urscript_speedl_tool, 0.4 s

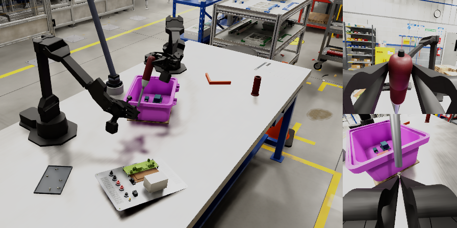R -137 747 1247, 45 57 69, 82 5 -58, 2. L -74 539 1324, -62 -16 -77, -78 0 63, 35. Camera 852, 2 52 86, 100 -3 0

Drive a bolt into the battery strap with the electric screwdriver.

speedl(in_tool([0.022, 0.004, -0.004, 0.01, 0.00, 0.00]), a=5) # right
rq_move(255) # right
speedl(in_tool([0.000, 0.002, 0.000, -0.01, 0.00, 0.01]), a=5) # left
rq_move(159) # left
